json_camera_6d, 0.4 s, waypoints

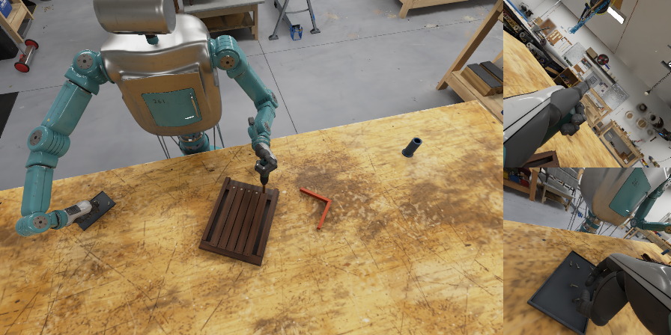R -638 190 1023, -9 45 89, 68 -63 38, 2, tips 17 35 107, 18 60 108, 6 43 74. L 6 26 808, -56 65 -51, -83 -42 37, 0, tips 65 -95 80, 22 -32 67, 5 -28 64. Base. Camera 961, -3 -54 -84
{"right": {"position": [-0.638, 0.190, 1.023], "rotation": [-0.731, -0.635, 0.250, 0.677, -0.629, 0.383], "gripper": 0.002, "thumb": [0.017, 0.035, 0.107], "index": [0.018, 0.060, 0.108], "middle": [0.006, 0.043, 0.074]}, "left": {"position": [0.006, 0.026, 0.808], "rotation": [-0.019, -0.632, -0.775, -0.828, -0.425, 0.366], "gripper": 0.000, "thumb": [0.065, -0.095, 0.080], "index": [0.022, -0.032, 0.067], "middle": [0.005, -0.028, 0.064]}, "base": [0.000, 0.000, 0.000]}

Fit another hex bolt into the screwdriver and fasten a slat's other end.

{"right": {"position": [-0.639, 0.195, 1.029], "rotation": [-0.727, -0.638, 0.254, 0.681, -0.624, 0.384], "gripper": 0.002, "thumb": [0.017, 0.035, 0.107], "index": [0.018, 0.060, 0.108], "middle": [0.006, 0.043, 0.074]}, "left": {"position": [0.009, 0.029, 0.813], "rotation": [-0.027, -0.625, -0.780, -0.832, -0.419, 0.364], "gripper": 0.000, "thumb": [0.065, -0.096, 0.080], "index": [0.022, -0.036, 0.062], "middle": [0.005, -0.034, 0.058]}, "base": [0.000, 0.000, 0.000]}
